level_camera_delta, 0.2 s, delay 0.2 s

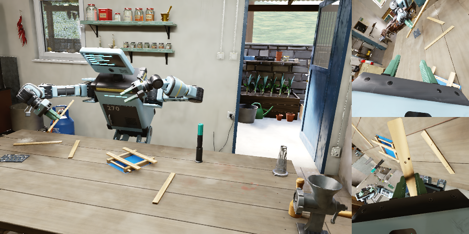R -688 450 1556, 72 67 17, -67 62 41, 24. L -290 315 1568, -88 44 -19, 25 76 60, 52. Base. Camera 691, 1 26 97, 100 -3 0

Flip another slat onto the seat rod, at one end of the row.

R584471489508501466476 L461503493503500512500 B500500500
